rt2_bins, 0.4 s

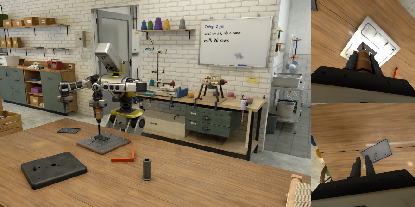R 371 -240 142, 1 0 -100, -17 98 0, 14. L 424 172 177, 0 0 -100, -36 93 0, 35. Base. Camera 1592 1381 666, -82 -52 -24, -54 84 0

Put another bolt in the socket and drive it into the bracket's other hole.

0 128 128 128 128 128 128 223 128 126 128 128 127 128 255 128 128 128
